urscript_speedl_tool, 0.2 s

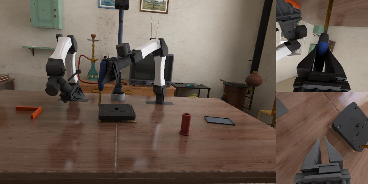R -297 301 1066, 54 75 37, 82 -37 -44, 18. L -171 188 948, -67 36 -65, 71 7 -70, 30. Camera 386, 2 23 97, 100 -7 0

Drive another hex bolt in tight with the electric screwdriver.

speedl(in_tool([0.000, 0.000, 0.000, 0.00, 0.00, 0.00]), a=5) # right
rq_move(193) # right
speedl(in_tool([0.050, -0.079, -0.011, 0.03, 0.09, 0.25]), a=5) # left
rq_move(187) # left
